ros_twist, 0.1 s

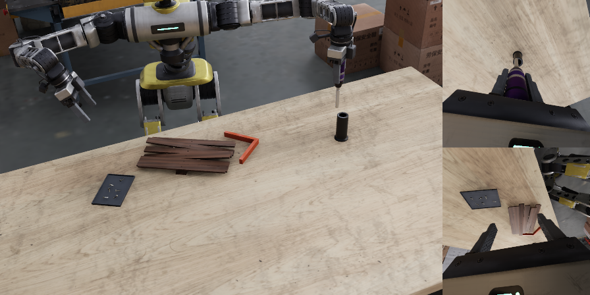R 399 -274 216, 4 45 -89, -100 10 0, 86. L 397 541 245, 0 1 -100, -83 56 0, 33. Base. Camera 1942 86 1139, -81 3 -59, 9 99 -7

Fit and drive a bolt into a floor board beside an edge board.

right_twist: {linear: {x: 0.160, y: 0.069, z: -0.142}, angular: {x: -0.35, y: 0.02, z: 0.11}}
right_gripper: {position: 0.068}
left_twist: {linear: {x: -0.001, y: -0.214, z: -0.012}, angular: {x: 0.00, y: 0.00, z: 0.00}}
left_gripper: {position: 0.015}
cmd_vel: {linear: {x: 0.000, y: 0.000}, angular: {z: 0.00}}
